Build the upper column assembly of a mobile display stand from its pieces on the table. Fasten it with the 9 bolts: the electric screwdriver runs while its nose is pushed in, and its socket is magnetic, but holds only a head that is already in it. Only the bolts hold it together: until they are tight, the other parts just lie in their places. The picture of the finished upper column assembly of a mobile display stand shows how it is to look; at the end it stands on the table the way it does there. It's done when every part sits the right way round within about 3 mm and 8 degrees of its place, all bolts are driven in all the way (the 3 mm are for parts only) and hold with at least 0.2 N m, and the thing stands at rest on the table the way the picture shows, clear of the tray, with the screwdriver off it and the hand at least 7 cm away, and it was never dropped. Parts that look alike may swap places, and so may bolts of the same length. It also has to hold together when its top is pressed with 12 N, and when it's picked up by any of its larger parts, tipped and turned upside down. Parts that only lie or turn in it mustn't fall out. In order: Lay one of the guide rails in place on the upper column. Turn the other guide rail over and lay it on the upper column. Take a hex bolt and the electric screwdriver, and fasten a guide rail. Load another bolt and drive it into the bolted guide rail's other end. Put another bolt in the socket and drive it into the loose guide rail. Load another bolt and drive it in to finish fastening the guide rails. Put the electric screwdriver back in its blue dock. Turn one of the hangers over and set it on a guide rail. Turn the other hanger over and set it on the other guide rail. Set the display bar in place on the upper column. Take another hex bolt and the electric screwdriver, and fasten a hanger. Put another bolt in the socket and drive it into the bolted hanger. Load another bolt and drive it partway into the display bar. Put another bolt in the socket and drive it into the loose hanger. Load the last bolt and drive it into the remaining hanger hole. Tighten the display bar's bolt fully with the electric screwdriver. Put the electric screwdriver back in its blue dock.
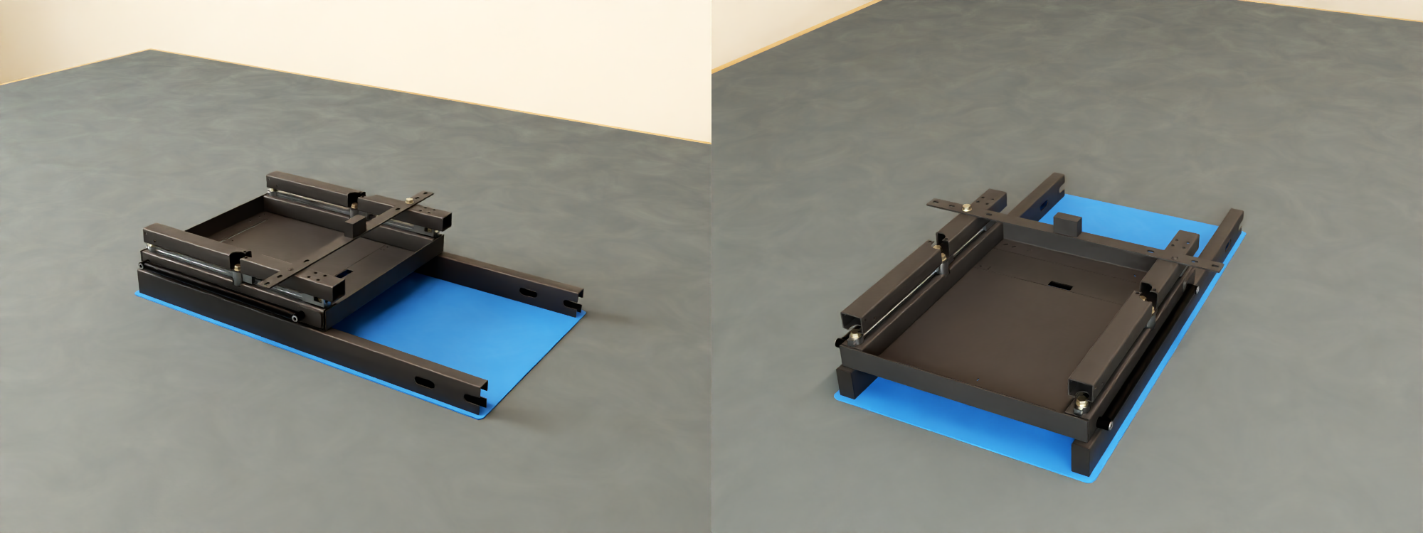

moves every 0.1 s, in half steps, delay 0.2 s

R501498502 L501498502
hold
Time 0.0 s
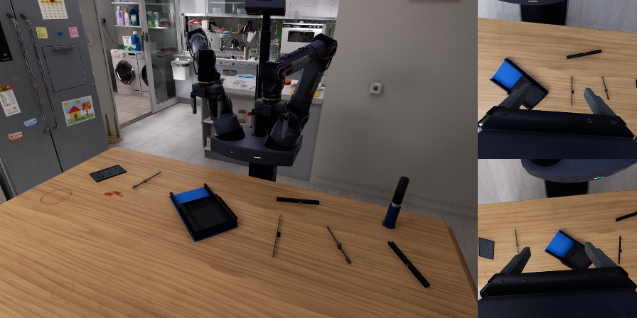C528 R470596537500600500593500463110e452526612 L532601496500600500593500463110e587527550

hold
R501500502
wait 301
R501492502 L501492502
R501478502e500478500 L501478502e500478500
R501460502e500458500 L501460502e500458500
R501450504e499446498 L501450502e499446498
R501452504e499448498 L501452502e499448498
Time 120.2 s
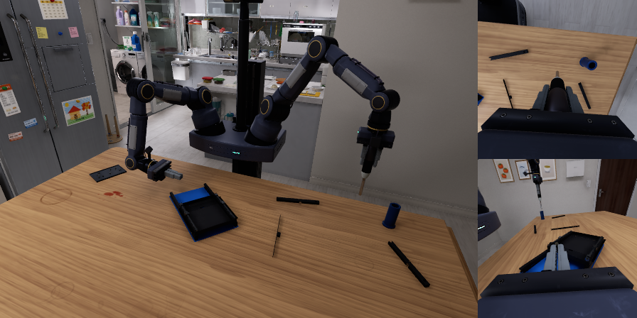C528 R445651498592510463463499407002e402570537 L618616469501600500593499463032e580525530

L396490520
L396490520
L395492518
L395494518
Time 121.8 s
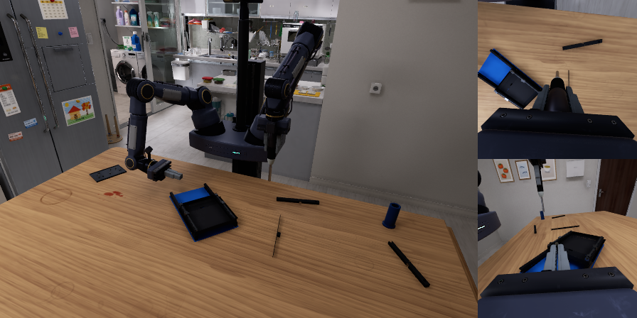C528 R445651498592510463463499407002e402570537 L533612483501600500593499463032e570516542

L395494518
L397492518
L401492519
L398492520
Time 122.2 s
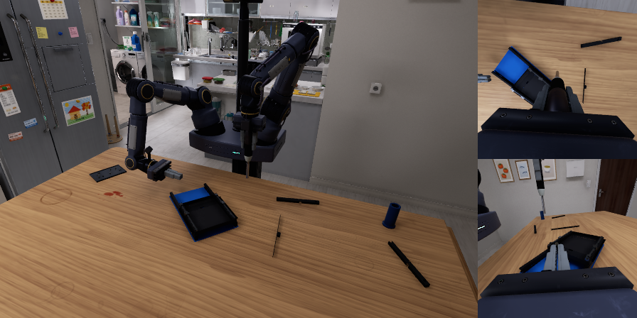C528 R445651498592510463463499407002e402570537 L511611487501600500593499463032e563517534

L399494517
L399494517
L399492517
L395490518
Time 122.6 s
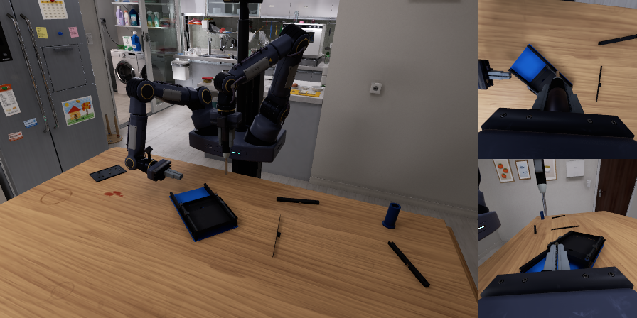C528 R445651498592510463463499407002e402570537 L487610491501600500593499463032e548519524

L393490517
L401494517
L409500515
L425506512
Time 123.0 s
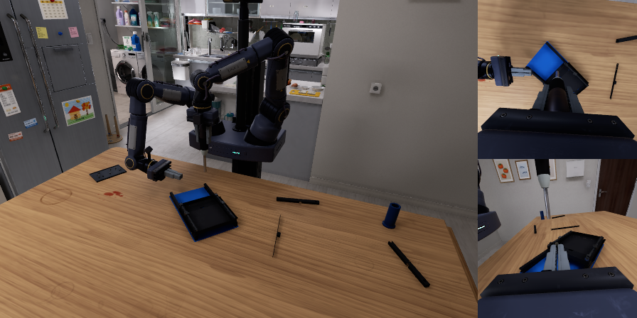C528 R445651498592510463463499407002e402570537 L465609494501600500593499463032e532523520

L440512508
L460514507
L476510504
L491504505
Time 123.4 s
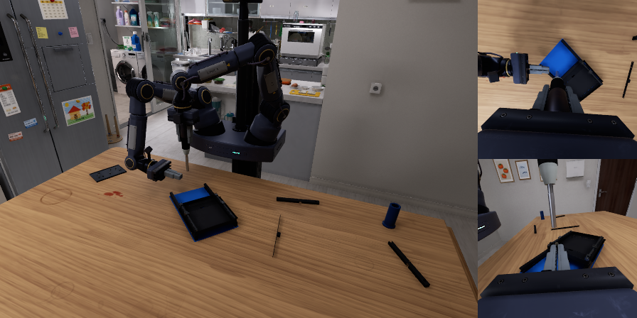C528 R445651498592510463463499407002e402570537 L451611496501600500593499463032e522527518

hold
L502498501
hold
hold
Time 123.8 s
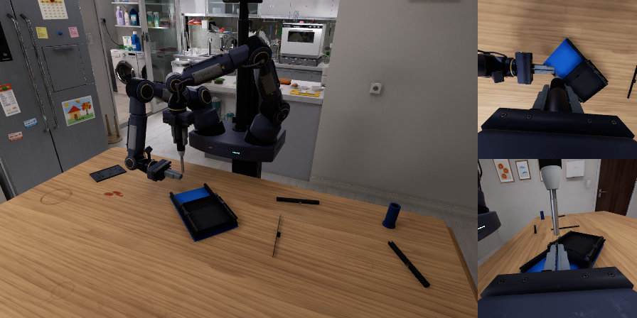C528 R445651498593510463463499407002e402570537 L447613497500600500593500463032e519528518

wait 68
L497498505
L494500508
L488504510
L488508510e489510491
L491510507
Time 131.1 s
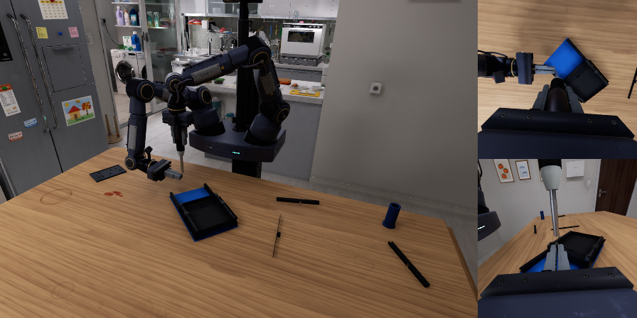C528 R445651498592510463463499407002e402570537 L446613497501600500593500463032e518529518

L499508504
L501506504
L503504503
L502504501
